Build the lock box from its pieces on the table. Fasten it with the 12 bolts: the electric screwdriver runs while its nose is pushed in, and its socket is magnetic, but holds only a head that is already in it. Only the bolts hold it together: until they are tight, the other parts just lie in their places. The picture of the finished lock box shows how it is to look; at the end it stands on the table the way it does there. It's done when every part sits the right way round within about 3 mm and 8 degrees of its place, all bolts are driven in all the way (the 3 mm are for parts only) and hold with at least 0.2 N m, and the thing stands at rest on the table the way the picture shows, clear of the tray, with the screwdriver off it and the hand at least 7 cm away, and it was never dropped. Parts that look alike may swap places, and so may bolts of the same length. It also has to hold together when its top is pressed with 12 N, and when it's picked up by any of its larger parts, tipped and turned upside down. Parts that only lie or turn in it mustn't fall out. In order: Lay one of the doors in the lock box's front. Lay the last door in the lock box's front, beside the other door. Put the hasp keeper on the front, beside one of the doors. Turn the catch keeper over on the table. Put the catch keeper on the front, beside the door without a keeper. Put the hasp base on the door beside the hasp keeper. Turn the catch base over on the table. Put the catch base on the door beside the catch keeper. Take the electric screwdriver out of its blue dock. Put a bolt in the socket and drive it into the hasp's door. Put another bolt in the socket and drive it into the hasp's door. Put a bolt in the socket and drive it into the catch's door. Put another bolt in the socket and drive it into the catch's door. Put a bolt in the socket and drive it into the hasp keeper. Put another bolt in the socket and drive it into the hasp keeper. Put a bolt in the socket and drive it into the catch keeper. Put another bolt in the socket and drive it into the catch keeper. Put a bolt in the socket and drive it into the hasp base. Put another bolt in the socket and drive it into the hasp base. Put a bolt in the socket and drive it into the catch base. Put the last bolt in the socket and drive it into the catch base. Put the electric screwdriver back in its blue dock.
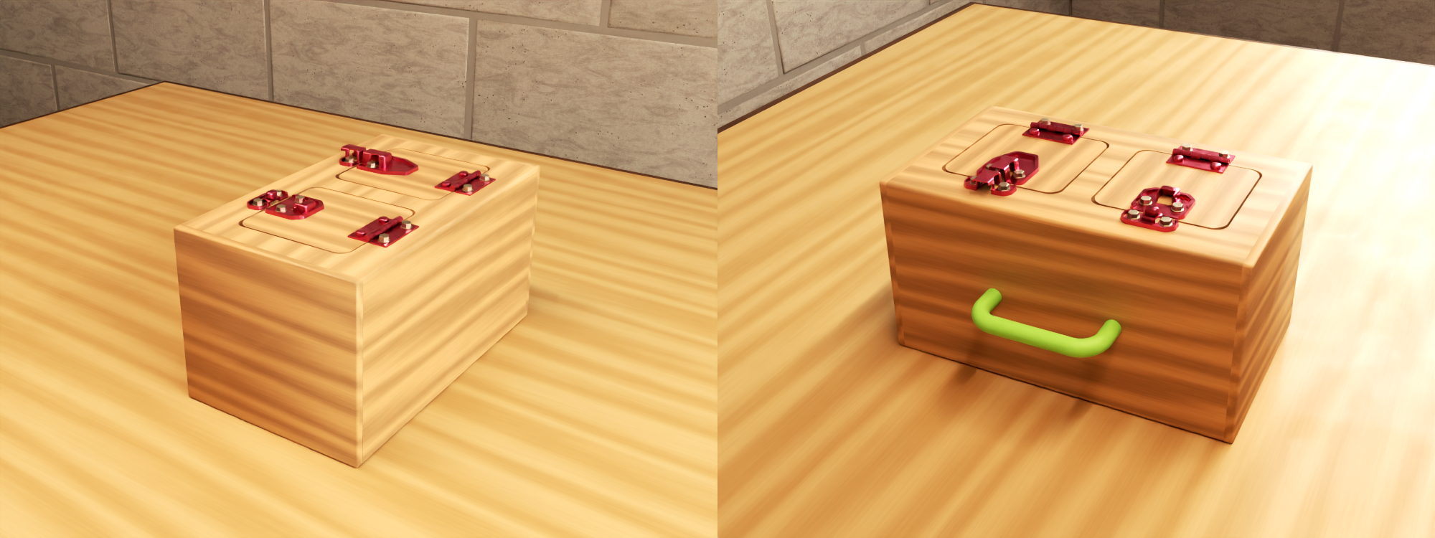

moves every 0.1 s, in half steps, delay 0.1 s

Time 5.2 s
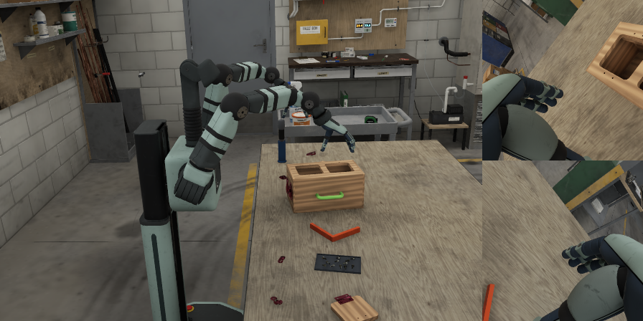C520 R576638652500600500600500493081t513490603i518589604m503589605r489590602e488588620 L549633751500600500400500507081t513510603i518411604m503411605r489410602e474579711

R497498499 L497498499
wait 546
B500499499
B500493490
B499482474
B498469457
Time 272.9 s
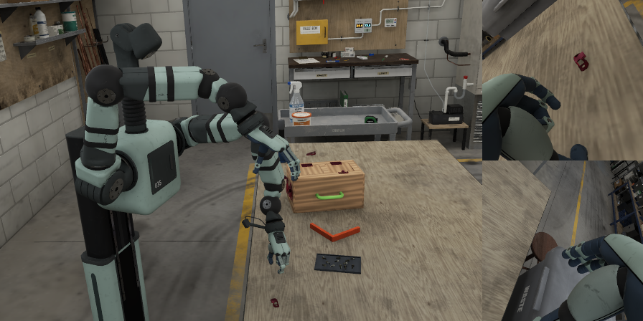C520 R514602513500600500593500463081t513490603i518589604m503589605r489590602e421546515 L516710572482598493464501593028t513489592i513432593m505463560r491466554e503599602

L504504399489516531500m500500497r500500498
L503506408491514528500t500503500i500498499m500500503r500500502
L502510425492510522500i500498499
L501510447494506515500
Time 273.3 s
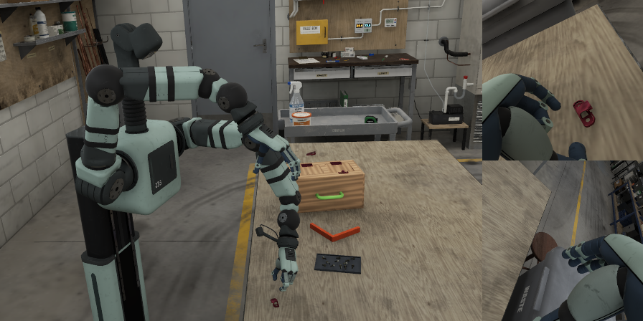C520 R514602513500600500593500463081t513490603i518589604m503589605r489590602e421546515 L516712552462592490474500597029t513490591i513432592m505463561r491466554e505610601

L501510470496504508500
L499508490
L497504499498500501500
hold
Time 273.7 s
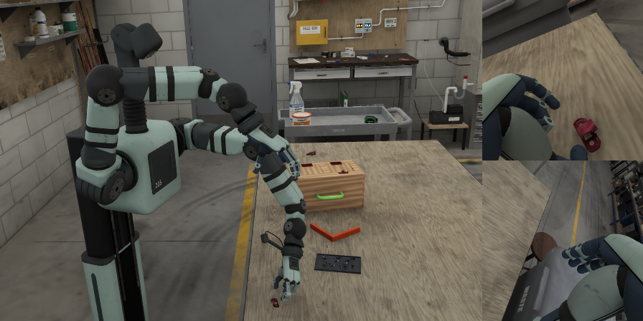C520 R514602513500600500593500463081t513490603i518589604m503589605r489590602e421546515 L516713548458590489476500597031t513491591i513431592m505463562r491466555e505615601

hold
hold
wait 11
L494502500
L491506499
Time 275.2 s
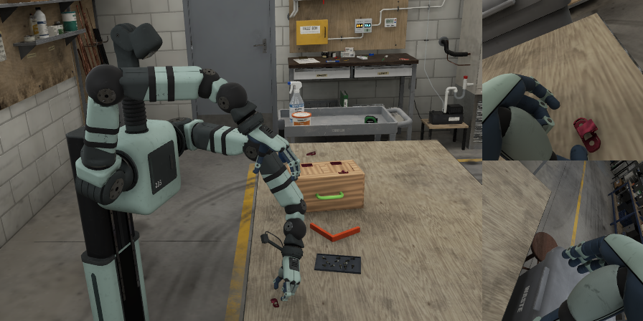C520 R514602513500600500593500463081t513490603i518589604m503589605r489590602e421546515 L516713548458590489476501597031t513491591i513431592m505463562r491466555e505615601

L487512498
L487518498
L487520500
L490520501
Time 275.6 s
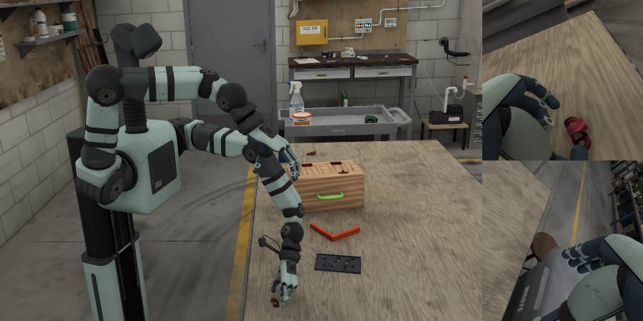C520 R514602513500600500593500463081t513490603i518589604m503589605r489590602e421546515 L513717547458590489476501597031t513491591i513431592m505463562r491466555e504618601

L492516503
L496512501
L499506503
L499502503
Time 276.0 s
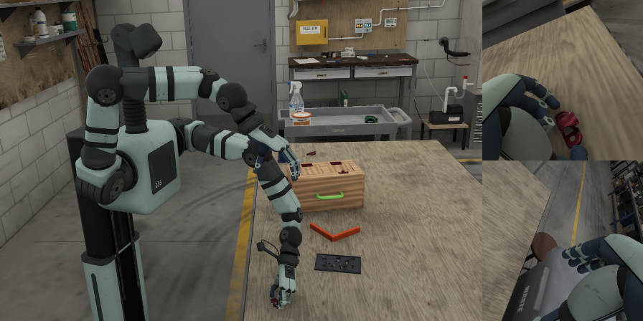C520 R514602513500600500593500463081t513490603i518589604m503589605r489590602e421546515 L512720547458590489476501597031t513491591i513431592m505463562r491466555e504620601

Lt499500500
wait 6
Lt499499500i500501500
Lt499496500i500504500
L498502501t499497499i500503499
Lt500494499i501506499m500500497r500500498
Lt500493499i501506499
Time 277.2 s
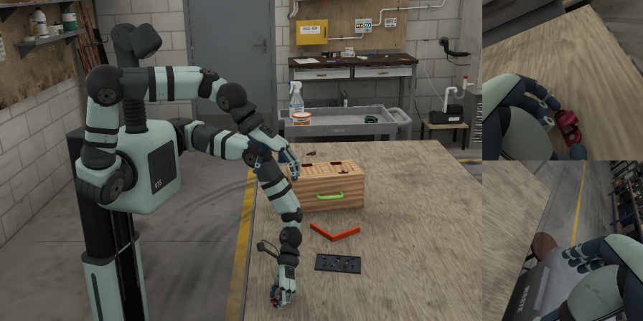C520 R514602513500600500593500463081t513490603i518589604m503589605r489590602e421546515 L513720548458590489476500597027t514489590i513434591m505463562r491466555e504621601

Li501504499r500500498
Li500502500m500500497r500500498
Lt500495499i500503499r500500498
Li500504499m500500497r500500498
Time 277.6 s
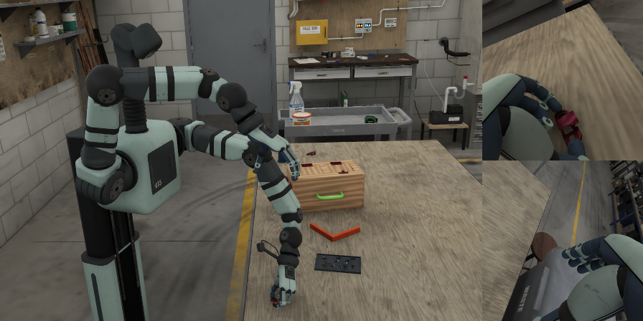C520 R514602513500600500593500463081t513490603i518589604m503589605r489590602e421546515 L513721548458590489476501597023t514485590i514437591m505463557r491466552e504621601

Lt500494499i501505499m500500497r500500498
Lr500500498
Lm500500498r500500498
Lm500500498r500499498
Lm500499498r500499498
Lr500499498
hold
Lr500499499
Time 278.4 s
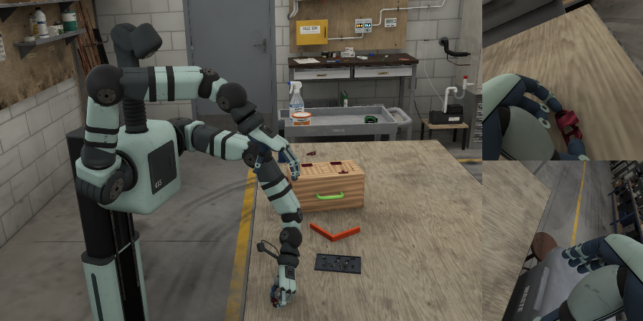C520 R514602513500600500593500463081t513490603i518589604m503589605r489590602e421546515 L513721548458590489476501597023t514485590i514437591m505462553r491465548e504621601

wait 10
L498498501
L499494503500498500500
L499486509
L503474522500494500500
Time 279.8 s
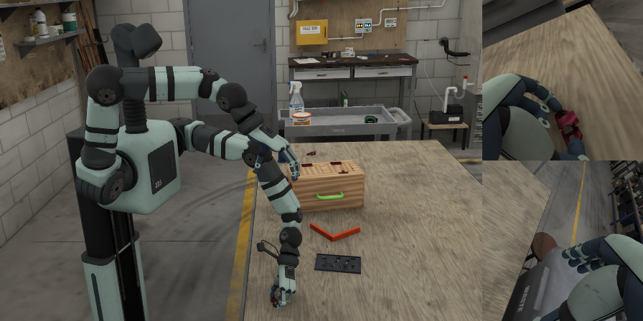C520 R514602513500600500593500463081t513490603i518589604m503589605r489590602e421546515 L513720548458590489475501597023t514485591i514437591m505462553r491464547e504621601

L511466539500490500500
L520460559500484500500
L524458576500480500500
L526458590500478500500
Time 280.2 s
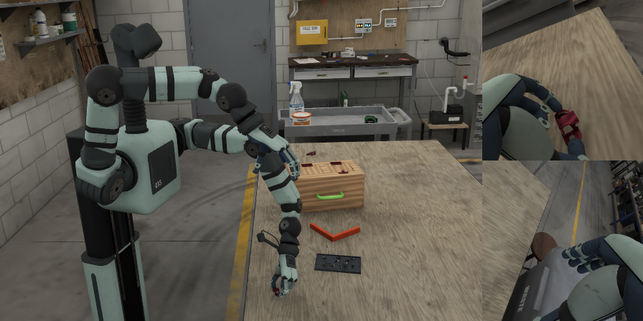C520 R514602513500600500593500463081t513490603i518589604m503589605r489590602e421546515 L515714555459590486468500595023t514485591i514437591m505462553r491464547e506612604

L526456597500476500500
L528458596500476500500
L529458598501476502500
L527458599501476502500
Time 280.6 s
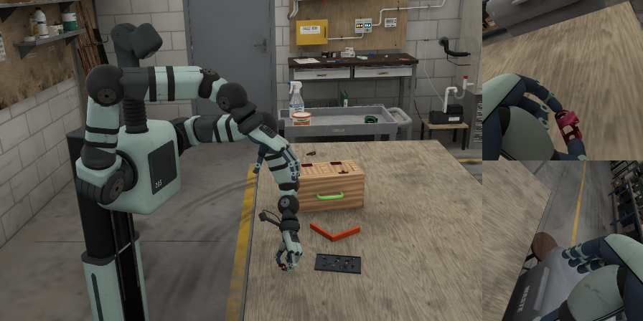C520 R514602513500600500593500463081t513490603i518589604m503589605r489590602e421546515 L522705575463590479452501588023t514485591i514437591m505462553r491464547e510601615

L527456599500474500500
L525456599500474500500
L522458598500476500500
L524456595500476500500
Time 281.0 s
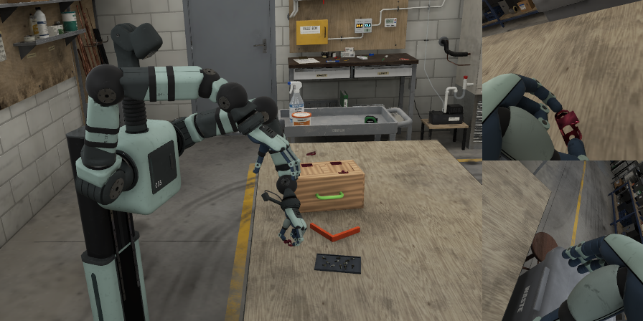C520 R514602513500600500593500463081t513490603i518589604m503589605r489590602e421546515 L528696595467590472436500577023t514485591i514437591m505462553r491464547e511592629

L527456594500476500500
L528458596500474500500
L526464597500474500500
L525470599501476502500t500494499i500506499
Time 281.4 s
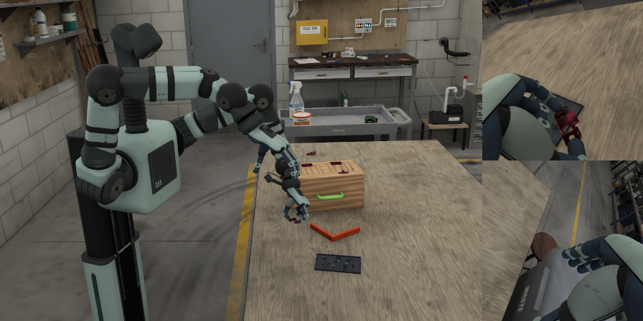C520 R514602513500600500593500463081t513490603i518589604m503589605r489590602e421546515 L535686618473590465421501562023t514485591i514437591m505462553r491464547e508584646

L527474601500476500500
L525480601500474500500
L524482602500474500500
L527484605500474500500
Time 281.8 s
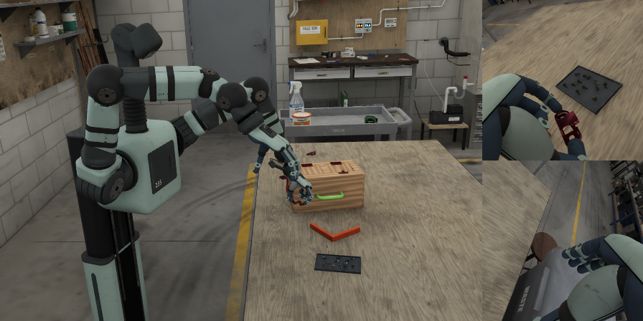C520 R514602513500600500593500463081t513490603i518589604m503589605r489590602e421546515 L541682637479590461413500548023t514485591i513437592m505462553r491464547e505582656

L527484607500476500500i501506498
L526484603502476499500
L527484601502474499500
L527486601502474499500
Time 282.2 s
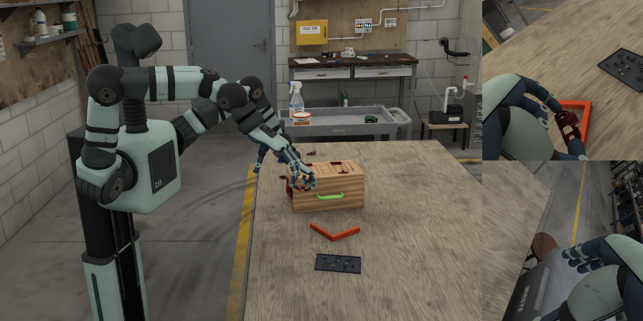C520 R515602513500600500593500463081t513490603i518589604m503589605r489590602e421546515 L547679660486590458405500532023t514485591i514437592m505462553r491464547e501584669

L526486603500474500500
L529484600499474498500
L531484597499474498500
L527488594502476499500
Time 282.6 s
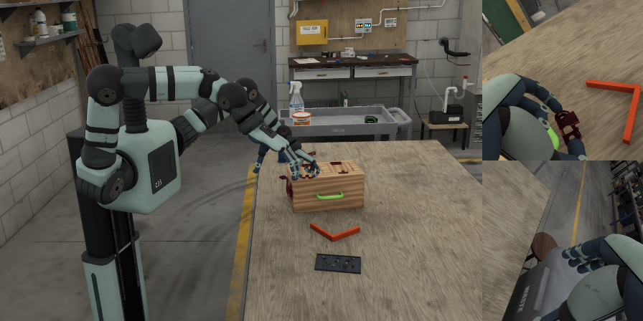C520 R514602513500600500593500463081t513490603i518589604m503589605r489590602e421546515 L554676682494590456401500513023t514485591i514437592m505462553r491464547e496588680

L524492589502478499500
L518496572502482499500
L511500551500486500500
L505504528500492500500
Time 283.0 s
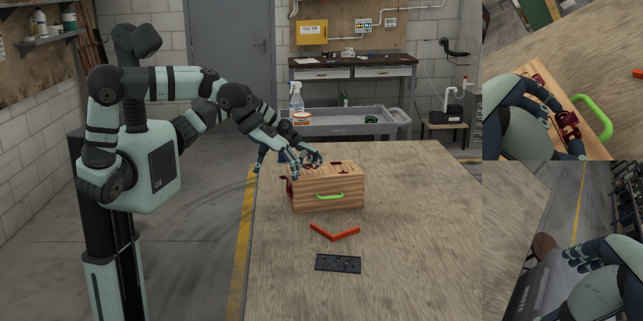C520 R514602513500600500593500463081t513490603i518589604m503589605r489590602e421546515 L560675702501590456400500496023t514485591i514437591m505462553r491464547e491596690

L501506510
L499502503501498497500
hold
hold
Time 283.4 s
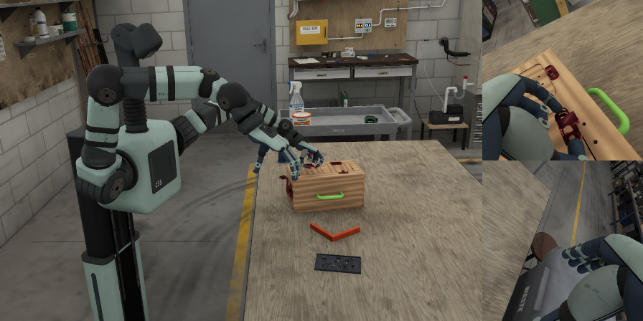C520 R515602513500600500593500463081t513490603i518589604m503589605r489590602e421546515 L561676705503590456400500493023t514485591i514437591m505462553r491464547e491598691

L497498497
hold
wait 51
L496498495i501505499
L495500491t500495499i501504499
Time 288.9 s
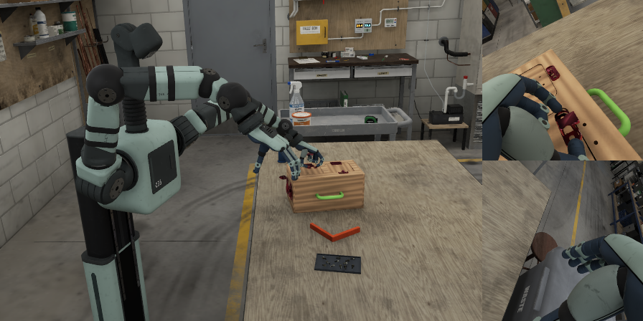C520 R515602513500600500593500463081t513490603i518589604m503589605r489590602e421546515 L561676705504590456400500493023t514485591i514437591m505462553r491464547e491598691

L494502487500498500500t500496499m500500501r500500501
L492506484i500503499m500501502r500501502
L492510482500498500500t500497499
L492514484500498500500m500501502r500501502
